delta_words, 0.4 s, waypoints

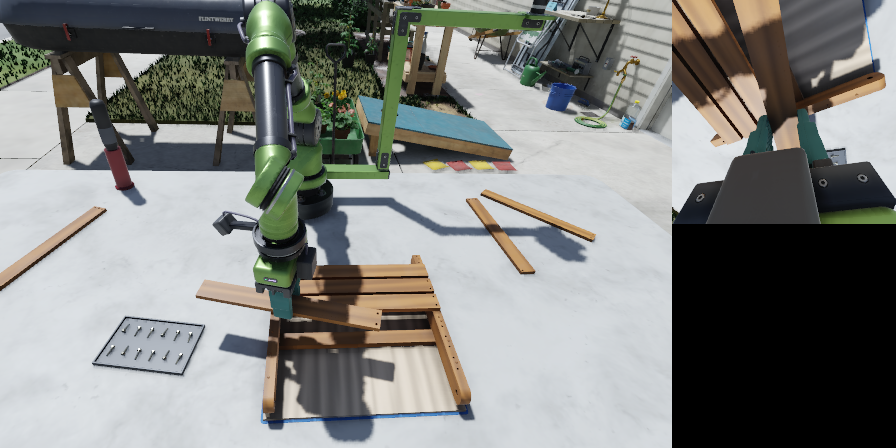R -56 444 391, 2 100 10, -19 10 -98, 32. Camera 551, 3 60 80, 100 -5 0

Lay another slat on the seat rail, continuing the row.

R right 92 down 15 away 2 tipaway 1 ccw 13 close 10
